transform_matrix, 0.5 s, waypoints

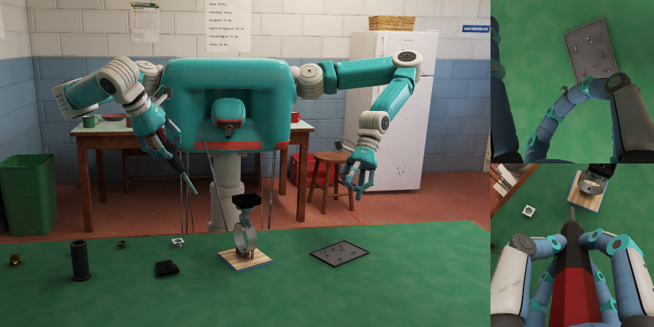R 484 -162 333, -32 43 -84, 95 10 -31, 21, tips 0 -16 123, 17 0 123, 0 18 123, -17 0 122. L 373 343 183, 40 -35 -85, -59 -81 6, 0, tips 0 4 111, 82 0 119, 0 -4 111, -77 0 121. Base. Camera 1522 -62 587, -96 8 -27, 8 100 1
right matrix: 0.055 0.945 -0.321 0.484 0.896 0.095 0.434 -0.162 0.441 -0.312 -0.841 0.333; gripper: 0.021; thumb: 0.000 -0.016 0.123; index: 0.017 0.000 0.123; middle: 0.000 0.018 0.123; ring: -0.017 0.000 0.122
left matrix: 0.707 -0.586 0.396 0.373 -0.471 -0.808 -0.355 0.343 0.528 0.064 -0.847 0.183; gripper: 0.000; thumb: 0.000 0.004 0.111; index: 0.082 0.000 0.119; middle: 0.000 -0.004 0.111; ring: -0.077 0.000 0.121
base: 0.000 0.000 0.000

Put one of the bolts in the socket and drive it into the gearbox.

right matrix: 0.087 0.877 -0.473 0.483 0.768 0.243 0.592 -0.039 0.634 -0.415 -0.652 0.332; gripper: 0.006; thumb: 0.001 0.005 0.110; index: -0.014 0.001 0.103; middle: 0.004 -0.014 0.101; ring: 0.012 0.001 0.103
left matrix: 0.491 -0.754 0.437 0.367 -0.559 -0.657 -0.505 0.303 0.668 0.004 -0.745 0.201; thumb: 0.000 -0.004 0.104; index: 0.080 0.000 0.121; middle: 0.000 0.008 0.101; ring: -0.075 0.000 0.122
